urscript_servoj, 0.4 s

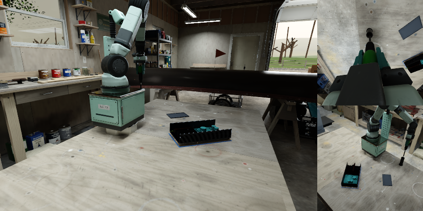R joints -61 25 50 112 -24 54 22, -81 383 314, 0 0 -100, 98 20 0, 36. Camera 613 -800 418, -40 88 -26, 91 42 1
servoj([-1.0725, 0.4365, 0.8713, 1.9530, -0.4158, 0.9381, 0.3777])
rq_move(156)

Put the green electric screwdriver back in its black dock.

servoj([-1.0967, 0.4608, 0.8486, 1.9778, -0.4448, 0.8950, 0.4073])
rq_move(253)
